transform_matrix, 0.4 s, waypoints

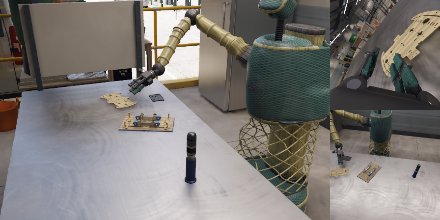R 831 -352 92, 86 36 -35, -17 -45 -88, 40. Base. Camera 1288 1496 750, -31 -86 -39, -94 34 -1
matrix: 0.474 -0.166 0.865 0.831 -0.818 -0.447 0.363 -0.352 0.327 -0.879 -0.348 0.092; gripper: 0.040
base: 0.000 0.000 0.000

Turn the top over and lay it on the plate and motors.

matrix: 0.310 -0.185 0.932 0.831 -0.950 -0.094 0.297 -0.403 0.032 -0.978 -0.205 0.069
